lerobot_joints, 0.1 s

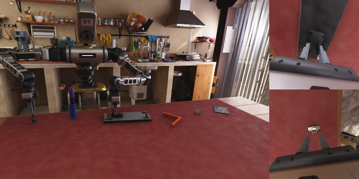R joints 100 87 -122 127 -103 72 132, 299 -349 844, 0 1 -100, -100 1 0, 32. L joints 47 39 -65 111 58 -97 144, 379 149 811, -1 0 -100, 99 -15 -1, 30. Torso joints 400. Base. Camera 1375 -46 1274, -91 30 -29, 30 95 3
{"right_j1.pos": 99.8, "right_j2.pos": 86.8, "right_j3.pos": -122.5, "right_j4.pos": 126.7, "right_j5.pos": -103.5, "right_j6.pos": 71.5, "right_j7.pos": 132.4, "right_grip.pos": 29, "left_j1.pos": 47.0, "left_j2.pos": 39.0, "left_j3.pos": -64.5, "left_j4.pos": 111.4, "left_j5.pos": 58.3, "left_j6.pos": -97.3, "left_j7.pos": 144.2, "left_grip.pos": 28, "t1.pos": 399.6, "forward.pos": 0.0, "left.pos": 0.0, "turn_left.pos": 0.0}

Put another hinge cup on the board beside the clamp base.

{"right_j1.pos": 99.8, "right_j2.pos": 86.8, "right_j3.pos": -122.5, "right_j4.pos": 126.7, "right_j5.pos": -103.5, "right_j6.pos": 71.5, "right_j7.pos": 132.4, "right_grip.pos": 29, "left_j1.pos": 46.7, "left_j2.pos": 39.0, "left_j3.pos": -64.7, "left_j4.pos": 111.2, "left_j5.pos": 57.9, "left_j6.pos": -97.0, "left_j7.pos": 144.2, "left_grip.pos": 19, "t1.pos": 399.6, "forward.pos": 0.0, "left.pos": 0.0, "turn_left.pos": 0.0}
